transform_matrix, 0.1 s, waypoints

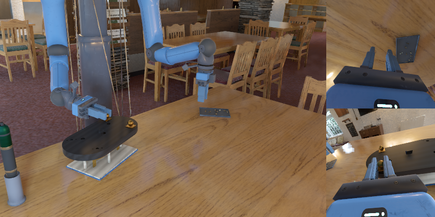R 476 -111 123, 78 61 -12, 61 -79 -6, 20. L 443 340 118, 1 -1 -100, -64 77 -1, 34. Base. Camera 1478 -372 573, -83 41 -38, 43 90 3
right matrix: 0.132 0.612 0.780 0.476 0.022 -0.788 0.615 -0.111 0.991 -0.064 -0.118 0.123; gripper: 0.020
left matrix: -0.767 -0.641 0.008 0.443 -0.641 0.767 -0.009 0.340 0.000 -0.012 -1.000 0.118; gripper: 0.034
base: 0.000 0.000 0.000

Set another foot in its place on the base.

right matrix: 0.144 0.609 0.780 0.476 0.028 -0.790 0.612 -0.110 0.989 -0.066 -0.131 0.124; gripper: 0.000
left matrix: -0.772 -0.636 0.009 0.444 -0.636 0.772 -0.006 0.340 -0.003 -0.010 -1.000 0.118
